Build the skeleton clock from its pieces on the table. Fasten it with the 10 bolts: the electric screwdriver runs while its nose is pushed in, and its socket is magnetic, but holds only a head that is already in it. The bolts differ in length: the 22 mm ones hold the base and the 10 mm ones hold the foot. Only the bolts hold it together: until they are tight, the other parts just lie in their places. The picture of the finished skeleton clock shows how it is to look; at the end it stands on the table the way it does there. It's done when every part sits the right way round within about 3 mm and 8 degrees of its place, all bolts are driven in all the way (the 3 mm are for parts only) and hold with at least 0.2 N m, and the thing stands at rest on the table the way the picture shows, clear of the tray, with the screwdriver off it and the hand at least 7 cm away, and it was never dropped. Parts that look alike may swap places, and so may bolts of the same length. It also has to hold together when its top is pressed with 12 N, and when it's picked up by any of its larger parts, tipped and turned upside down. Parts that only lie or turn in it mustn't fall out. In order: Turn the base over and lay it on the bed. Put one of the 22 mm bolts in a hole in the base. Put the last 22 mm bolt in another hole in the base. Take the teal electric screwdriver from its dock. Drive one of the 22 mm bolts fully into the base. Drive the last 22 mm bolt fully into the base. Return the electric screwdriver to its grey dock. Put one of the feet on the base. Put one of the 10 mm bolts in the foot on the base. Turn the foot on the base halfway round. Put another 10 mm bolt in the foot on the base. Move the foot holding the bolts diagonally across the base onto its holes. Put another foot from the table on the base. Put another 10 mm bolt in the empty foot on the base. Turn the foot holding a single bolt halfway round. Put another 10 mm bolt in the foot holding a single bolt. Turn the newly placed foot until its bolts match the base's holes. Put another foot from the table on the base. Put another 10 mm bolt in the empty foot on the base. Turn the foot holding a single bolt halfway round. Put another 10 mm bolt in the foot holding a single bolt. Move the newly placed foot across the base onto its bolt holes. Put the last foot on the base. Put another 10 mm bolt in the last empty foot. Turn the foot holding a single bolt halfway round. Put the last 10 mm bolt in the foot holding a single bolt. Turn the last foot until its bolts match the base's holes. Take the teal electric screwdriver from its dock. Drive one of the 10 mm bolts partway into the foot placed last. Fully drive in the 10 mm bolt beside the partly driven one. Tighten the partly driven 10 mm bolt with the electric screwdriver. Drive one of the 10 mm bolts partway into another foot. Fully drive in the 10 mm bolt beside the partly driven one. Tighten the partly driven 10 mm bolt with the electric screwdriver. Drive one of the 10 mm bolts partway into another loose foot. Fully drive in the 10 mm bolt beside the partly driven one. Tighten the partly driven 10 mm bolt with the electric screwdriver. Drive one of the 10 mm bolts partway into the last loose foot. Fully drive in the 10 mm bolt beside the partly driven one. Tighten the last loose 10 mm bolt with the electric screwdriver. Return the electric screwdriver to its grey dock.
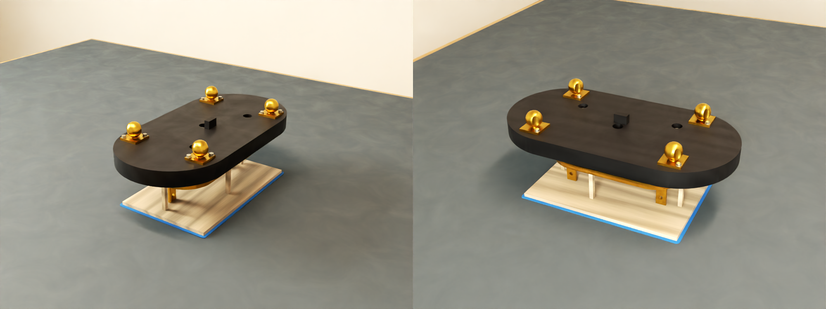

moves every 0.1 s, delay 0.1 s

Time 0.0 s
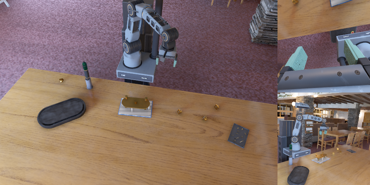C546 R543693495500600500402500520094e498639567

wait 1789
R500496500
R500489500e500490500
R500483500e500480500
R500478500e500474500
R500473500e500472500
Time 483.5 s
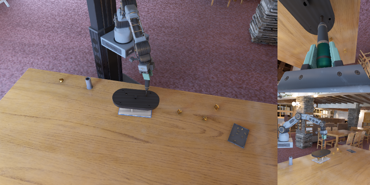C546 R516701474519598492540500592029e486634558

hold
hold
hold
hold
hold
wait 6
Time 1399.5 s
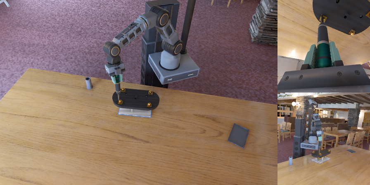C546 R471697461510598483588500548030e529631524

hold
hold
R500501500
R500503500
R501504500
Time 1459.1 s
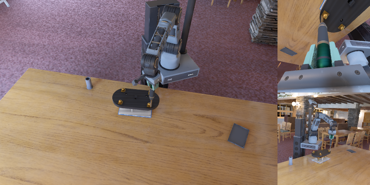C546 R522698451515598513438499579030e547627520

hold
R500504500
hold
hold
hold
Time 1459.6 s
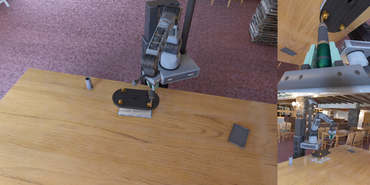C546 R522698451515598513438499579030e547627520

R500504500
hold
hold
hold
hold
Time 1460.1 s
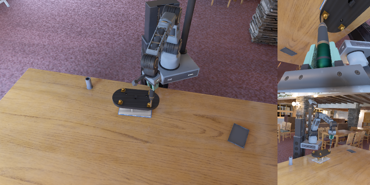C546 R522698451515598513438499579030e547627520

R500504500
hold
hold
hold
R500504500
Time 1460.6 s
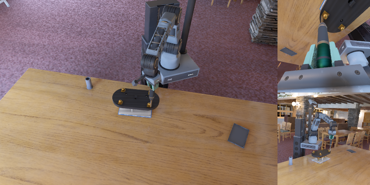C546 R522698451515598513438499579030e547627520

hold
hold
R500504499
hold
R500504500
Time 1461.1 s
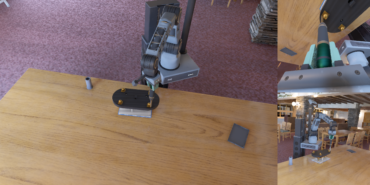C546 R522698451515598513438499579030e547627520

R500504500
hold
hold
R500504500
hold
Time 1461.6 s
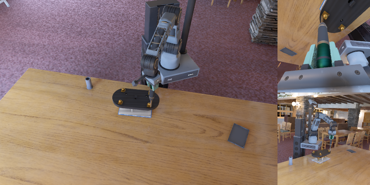C546 R522698451515598513438499579030e547627520

R500504500
hold
hold
R500504500
hold
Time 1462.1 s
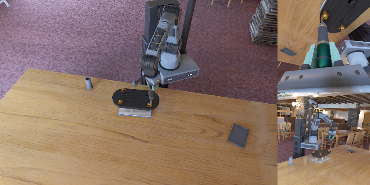C546 R522699451515598513438499579030e547627520

hold
R500504500
hold
R500505500
hold
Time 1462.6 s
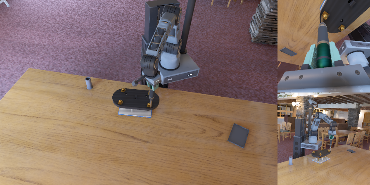C546 R522699451515598513438499579030e547627520

hold
hold
hold
hold
hold
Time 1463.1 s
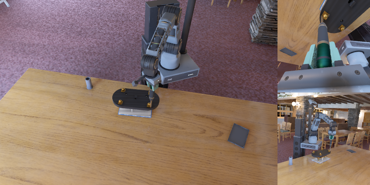C546 R522699451515598513438499578030e547627520

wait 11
R500501499
R500498499
R501494500
R500490500
R500486500
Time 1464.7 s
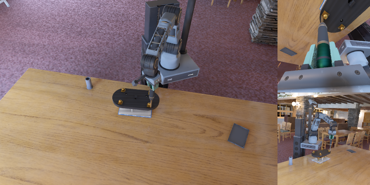C546 R522698451515598513438499579030e547627520

R499487500
R498491498
R496494497
R497497498
hold
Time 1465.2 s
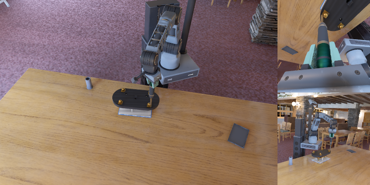C546 R521692450515598513438499579030e547627520

R500499500
hold
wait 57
R500497500
R499494501
R495494506500503500500
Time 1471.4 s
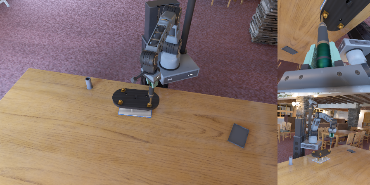C546 R521692450515598513438499579030e547627520

R488497515500508500500
R488501516500508500500
R493503509500504500500
R498504503501501500500
hold
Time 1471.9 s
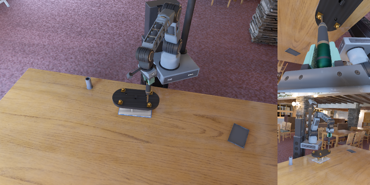C546 R516692456517598511446499584030e546625524

hold
hold
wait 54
R503501501
R505504502
R503508502
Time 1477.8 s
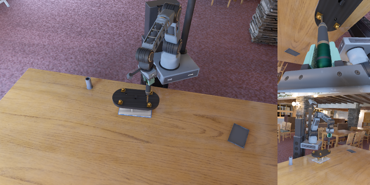C546 R517693456517598512446499584030e546625524

R501510501
R500507501
R500503500
R500501500
R500501500
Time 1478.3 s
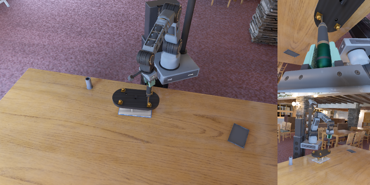C546 R517697457517598512446499584030e546625524

hold
hold
R500500500
hold
hold
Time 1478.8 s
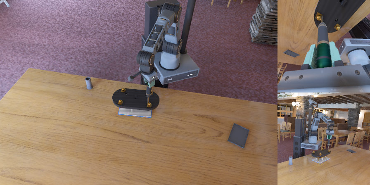C546 R517698457516598512446499584030e546625524

hold
hold
hold
hold
hold
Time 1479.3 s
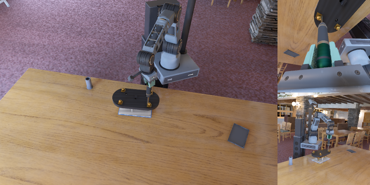C546 R517698457516598512446499584030e546625524

hold
hold
hold
hold
hold
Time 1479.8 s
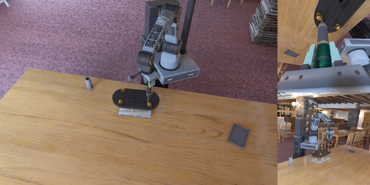C546 R517698457516598512446499584030e546625524

hold
hold
hold
hold
hold
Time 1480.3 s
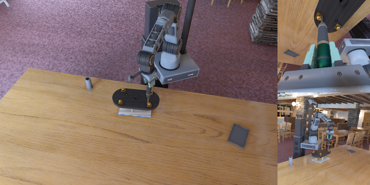C546 R517698457516598512446499584030e546625524

hold
hold
R500501500
R500503500
R500505501
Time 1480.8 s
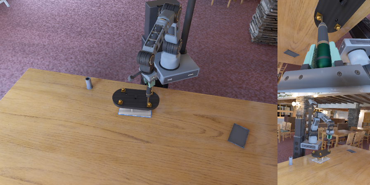C546 R517698457516598512446499584030e546625524

hold
hold
R500503500
R500504500
hold
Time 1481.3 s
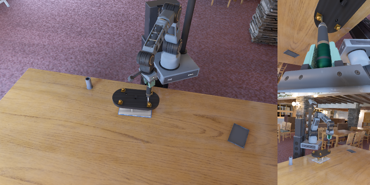C546 R517698457516598511446499584030e546625524

hold
R500504500
hold
hold
hold
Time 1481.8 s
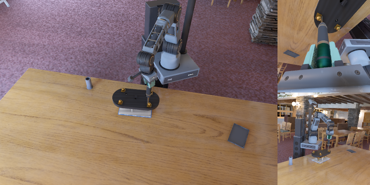C546 R517699457516598512446499584030e546625523

R500504500
hold
hold
hold
R500504501
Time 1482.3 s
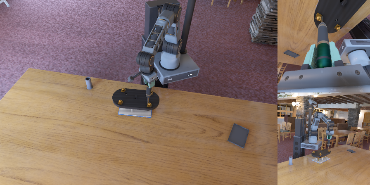C546 R517699457517598512446499584030e546625523

hold
hold
R500504500
hold
hold
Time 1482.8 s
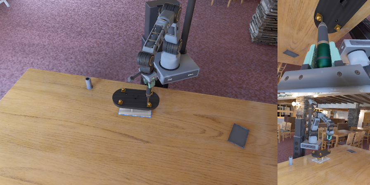C546 R517699457516598512445499583030e546625523

R500504500500501500500
hold
hold
hold
hold
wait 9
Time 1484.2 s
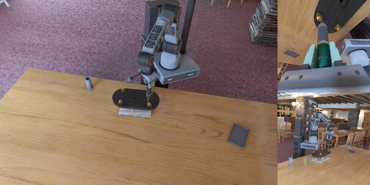C546 R517699457517598511446499584030e546625523

hold
hold
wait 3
R501502500
R501499500
R500495500
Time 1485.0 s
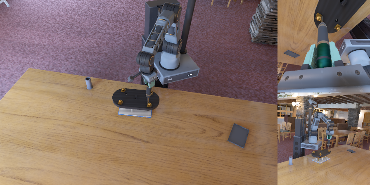C546 R517698457516598511446499584030e546625523

R500492500
R500487500
R499486500
R497491498
R496494497
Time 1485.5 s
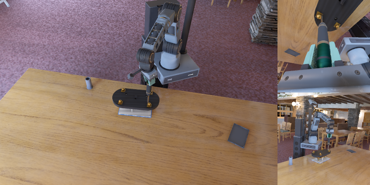C546 R517694457517598511446499584030e547625524

hold
hold
hold
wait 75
R500497500
R500494500
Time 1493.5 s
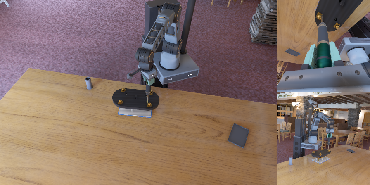C546 R516693456517598511446499584030e546625524

R502493508
R506494519
R510496530
R512498535
R512499535
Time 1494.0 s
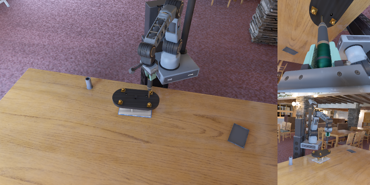C546 R519691465516598511446500584030e550622531

R511500533
R508502522
R503503509
R501503501
hold
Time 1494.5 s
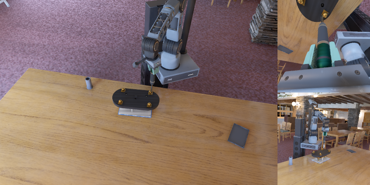C546 R524692477517598511446499584030e556619543

R500499500
hold
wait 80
R500499500500498500500
R500499500500492500500
R500499500500488500500
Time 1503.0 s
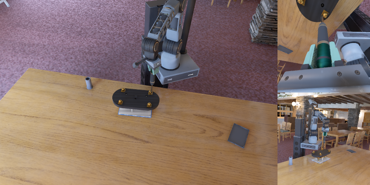C546 R524692477516598512445499584030e555619542

R500499500500487500500
R500499500500489500500
R501499500500494500500
hold
R500499500
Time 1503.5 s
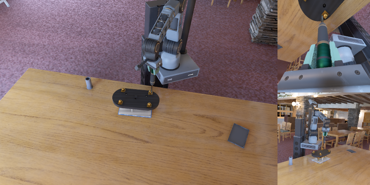C546 R524692477514598515430499571030e555619542

hold
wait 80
R502501501
R503504502
R502507502
R500509501
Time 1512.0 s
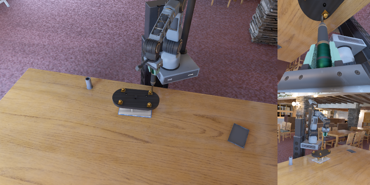C546 R525694478514598515430499571030e556619542

R500506500
R500502500
R500501501
R500501501
hold
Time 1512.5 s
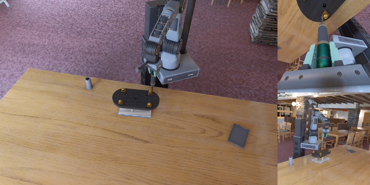C546 R525697478514598515430499571030e555619541

R501500500
hold
hold
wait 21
R500500501
R500501501
